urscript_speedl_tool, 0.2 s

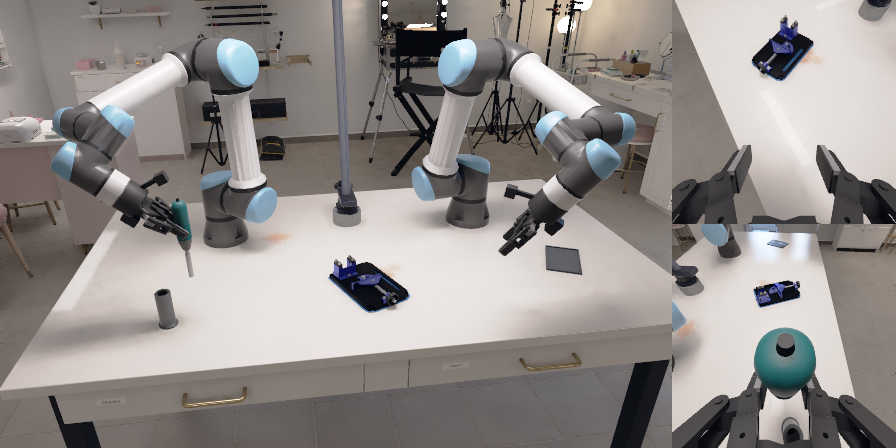R -388 526 1087, 73 67 13, 18 0 -98, 35. L 395 577 1071, -53 82 23, 40 0 92, 70. Camera 785, -1 44 90, 100 3 0

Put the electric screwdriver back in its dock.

speedl(in_tool([-0.123, 0.045, -0.146, -0.12, -0.01, 0.10]), a=5) # right
rq_move(180) # right
speedl(in_tool([0.000, 0.000, 0.000, 0.00, 0.00, 0.00]), a=5) # left
rq_move(46) # left
